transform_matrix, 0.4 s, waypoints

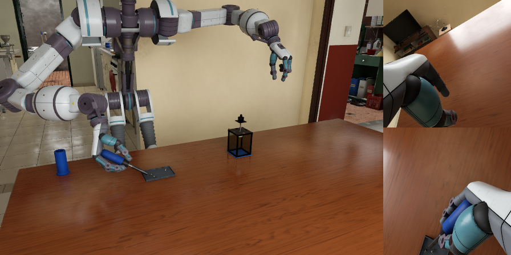R 656 -167 60, 47 71 -53, 17 -66 -73, 17, tips 21 38 153, 33 76 154, 9 74 155. L 477 648 294, 0 0 -100, -98 -18 0, 19, tips 21 -31 153, 23 -85 155, 8 -54 93. Base. Camera 1620 -302 522, -87 36 -33, 39 92 0
right matrix: 0.866 0.168 0.472 0.656 -0.257 -0.659 0.707 -0.167 0.430 -0.733 -0.527 0.060; gripper: 0.017; thumb: 0.021 0.038 0.153; index: 0.033 0.076 0.154; middle: 0.009 0.074 0.155
left matrix: 0.184 -0.983 0.004 0.477 -0.983 -0.184 0.002 0.648 -0.001 -0.004 -1.000 0.294; gripper: 0.019; thumb: 0.021 -0.031 0.153; index: 0.023 -0.085 0.155; middle: 0.008 -0.054 0.093
base: 0.000 0.000 0.000

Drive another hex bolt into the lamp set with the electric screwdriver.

right matrix: 0.863 0.162 0.478 0.659 -0.265 -0.660 0.703 -0.159 0.429 -0.733 -0.527 0.058; gripper: 0.002; thumb: 0.026 0.059 0.147; index: 0.031 0.060 0.148; middle: 0.009 0.068 0.152
left matrix: 0.184 -0.983 0.004 0.476 -0.983 -0.184 0.002 0.648 -0.001 -0.004 -1.000 0.294; gripper: 0.018; thumb: 0.022 -0.030 0.153; middle: 0.008 -0.055 0.092
